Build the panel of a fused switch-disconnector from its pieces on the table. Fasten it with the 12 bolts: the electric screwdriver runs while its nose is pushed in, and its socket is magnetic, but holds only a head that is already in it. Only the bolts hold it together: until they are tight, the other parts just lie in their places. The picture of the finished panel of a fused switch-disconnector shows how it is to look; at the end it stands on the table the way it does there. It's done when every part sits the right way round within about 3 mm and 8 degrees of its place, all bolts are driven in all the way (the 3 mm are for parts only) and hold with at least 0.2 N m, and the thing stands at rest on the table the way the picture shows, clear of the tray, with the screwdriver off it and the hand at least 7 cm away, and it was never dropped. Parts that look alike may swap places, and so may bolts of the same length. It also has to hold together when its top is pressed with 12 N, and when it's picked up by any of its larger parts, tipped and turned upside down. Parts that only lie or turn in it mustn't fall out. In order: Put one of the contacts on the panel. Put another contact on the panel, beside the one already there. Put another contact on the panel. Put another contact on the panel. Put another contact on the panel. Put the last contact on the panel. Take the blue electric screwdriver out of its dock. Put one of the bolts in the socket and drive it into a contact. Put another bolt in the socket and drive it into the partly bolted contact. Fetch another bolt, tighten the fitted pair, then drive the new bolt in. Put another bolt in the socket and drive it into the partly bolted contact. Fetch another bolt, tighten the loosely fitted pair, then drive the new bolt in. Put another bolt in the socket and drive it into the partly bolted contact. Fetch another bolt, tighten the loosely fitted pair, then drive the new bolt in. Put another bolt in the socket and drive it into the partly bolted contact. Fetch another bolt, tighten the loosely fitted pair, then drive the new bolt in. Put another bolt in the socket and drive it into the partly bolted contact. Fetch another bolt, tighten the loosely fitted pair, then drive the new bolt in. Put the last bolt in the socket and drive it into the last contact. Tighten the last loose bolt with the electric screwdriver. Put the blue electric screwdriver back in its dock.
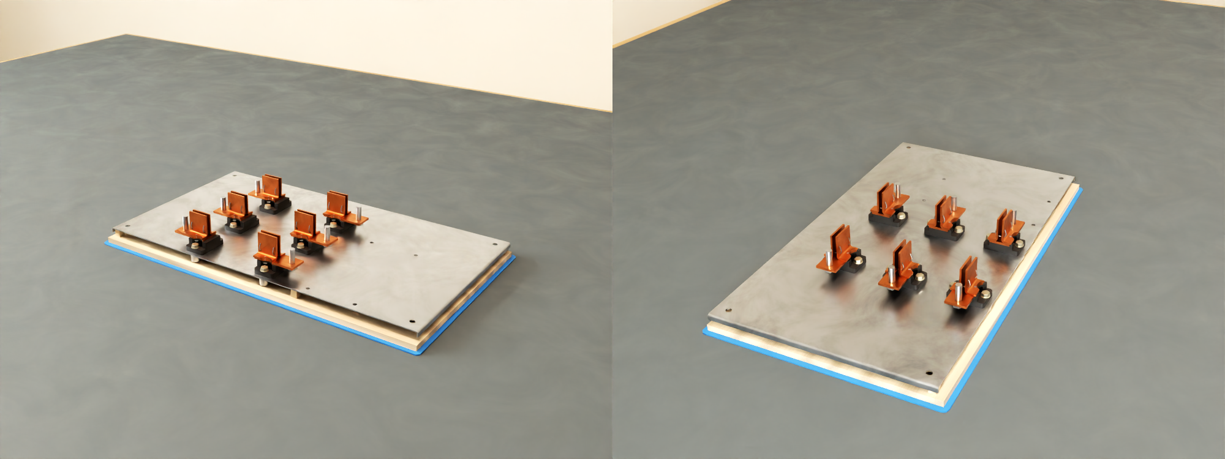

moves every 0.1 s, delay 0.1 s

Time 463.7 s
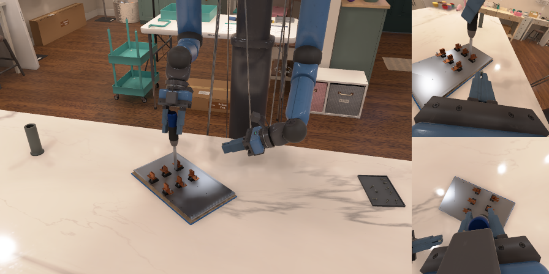C531 R480647495490586451403502524036e491605603 L520665501411541521523500597003e594607558

hold
hold
hold
hold
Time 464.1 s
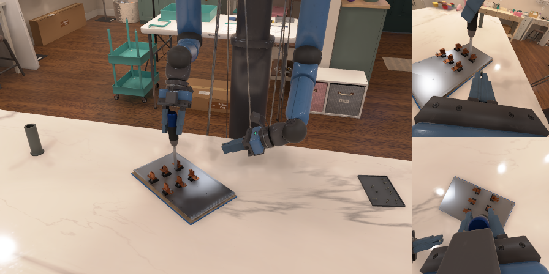C531 R480647495490587451403502524036e491605603 L520665501411541521523500597003e594607558

hold
hold
hold
hold
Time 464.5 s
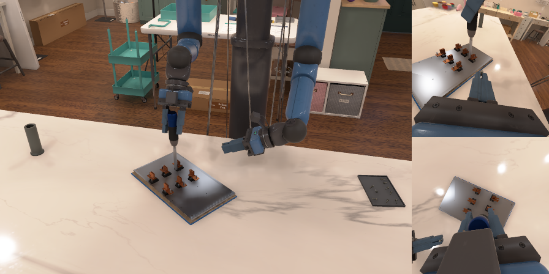C531 R480647495490587451403502524036e491605603 L520665501411541521523500597003e594607558

hold
hold
hold
hold
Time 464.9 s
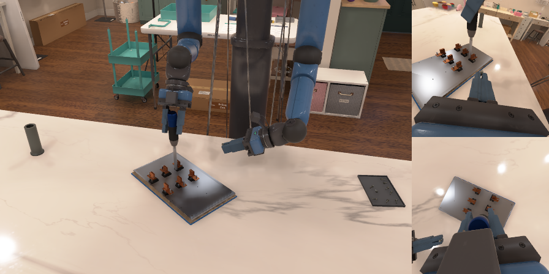C531 R480647495490587451403502524036e491605603 L520665501411541521523500597003e594607558

hold
hold
hold
hold
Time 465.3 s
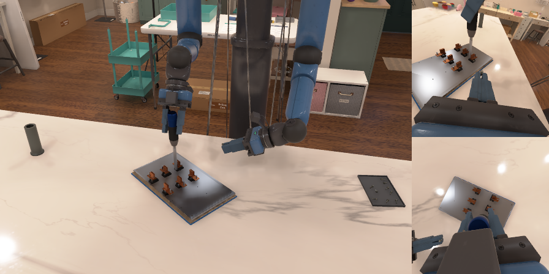C531 R480647495490587451403502524036e491605603 L520665501411541521523500597003e594607558

hold
hold
hold
hold
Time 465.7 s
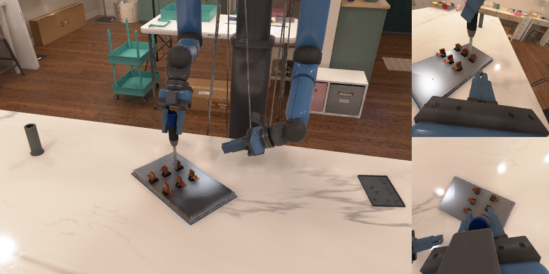C531 R480647495490587451403502524036e491605603 L520665501411541521523500597003e594607558

hold
hold
hold
hold
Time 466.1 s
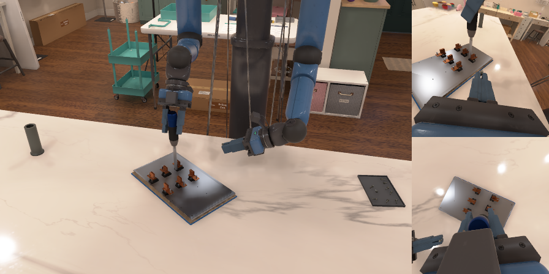C531 R480647495490587451403502524036e491605603 L520665501411541521523500597003e594607558

hold
hold
R500498500
R499497501
